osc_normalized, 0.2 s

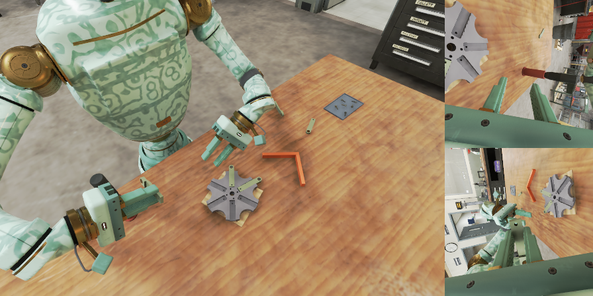R 481 -175 270, -2 93 -37, 18 -36 -92, 17. L 429 16 170, -4 -82 -57, -32 -52 79, 40. Base. Camera 772 -174 712, -51 34 -79, 63 77 -7

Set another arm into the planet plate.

[0.056, 0.183, 0.066, 0.107, 0.178, -0.075, 1.00, 0.024, -0.117, 0.168, -0.381, 0.133, 0.060, 0.28, 0.000, 0.000, 0.000]
